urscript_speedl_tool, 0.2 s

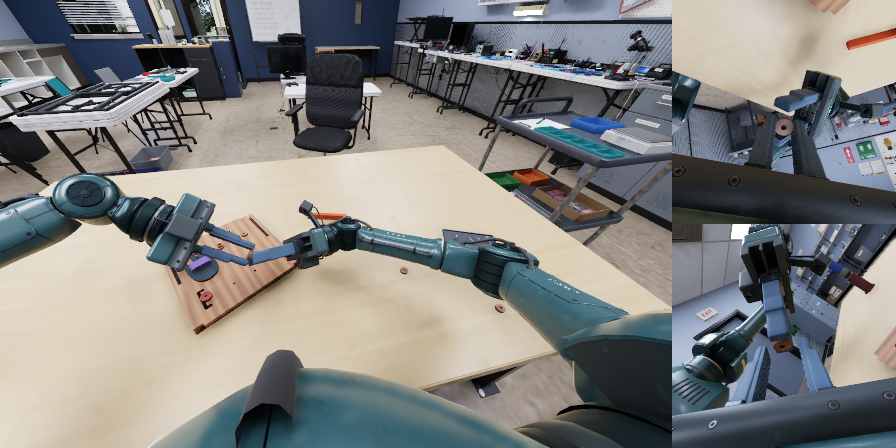R -143 316 261, -81 -24 -53, -52 70 48, 34. L -162 302 261, 81 58 4, 25 -42 87, 19. Base. Head -12 42. Camera 492, 0 67 75, 100 0 0

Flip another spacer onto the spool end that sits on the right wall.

speedl(in_tool([0.000, -0.002, -0.058, -0.01, 0.00, 0.03]), a=5) # right
rq_move(177) # right
speedl(in_tool([0.005, -0.003, -0.052, 0.00, 0.00, 0.00]), a=5) # left
rq_move(255) # left
set_base([0.000, 0.000, 0.00])
set_head([0.00, 0.00])
